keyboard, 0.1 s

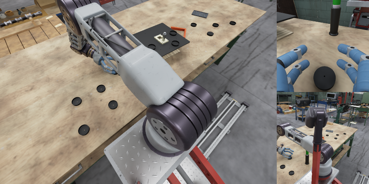R -137 544 524, 88 33 -34, -36 0 -93, 62, tips 18 -39 146, 18 38 146, -18 38 146, -18 -38 146. Base. Head -40 58. Camera 601, 0 85 52, 100 0 0

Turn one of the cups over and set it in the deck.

> f1 z3
